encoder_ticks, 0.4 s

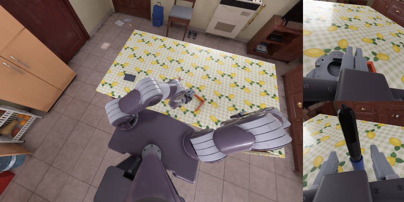R joints 49 49 59 73 0 -76 0, 390 -577 172, 63 -74 -24, -76 -65 0, 64. L joints -44 63 49 63 6 -74 4, 471 -180 141, 77 -60 -20, -60 -80 8, 6. Torso joints 811. Base. Camera -4 17 901, 35 13 -93, 35 -94 0
2610,2600,2717,2880,2052,1182,2049,64,1542,2769,2603,2765,2122,1210,2097,6,811,0,0,2048

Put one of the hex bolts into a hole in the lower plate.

2610,2601,2717,2880,2052,1182,2049,64,1544,2774,2601,2761,2120,1212,2097,0,811,0,0,2048
